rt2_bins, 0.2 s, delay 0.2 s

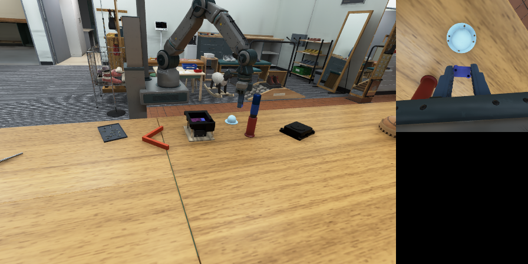R 339 -473 108, 2 1 -100, 64 77 2, 28. Base. Camera -177 -1334 458, 29 83 -47, 95 -30 6

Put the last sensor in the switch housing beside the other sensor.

0 94 123 130 128 129 98 205 128 128 128
